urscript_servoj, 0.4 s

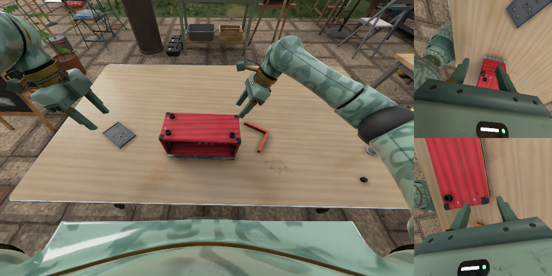R joints 74 34 -64 87 121 -105 -8, 528 -130 199, -6 38 -92, 100 -2 -7, 60. L joints 72 68 -53 110 144 -127 -6, 417 328 273, -9 -22 -97, 100 -6 -8, 60. Torso joints 325. Base. Head 0 57. Camera 141 0 587, 54 0 -84, 0 -100 0
servoj([1.2957, 0.5965, -1.1148, 1.5112, 2.1043, -1.8313, -0.1393]) # right
rq_move(117) # right
servoj([1.2603, 1.1892, -0.9276, 1.9202, 2.5120, -2.2092, -0.1113]) # left
rq_move(117) # left
set_torso([0.325])
set_base([0.000, 0.000, 0.0000])
set_head([0.0005, 0.9963])

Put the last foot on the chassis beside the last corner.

servoj([1.2944, 0.6005, -1.1144, 1.5142, 2.1076, -1.8320, -0.1397]) # right
servoj([1.2608, 1.1862, -0.9289, 1.9227, 2.5119, -2.2097, -0.1100]) # left
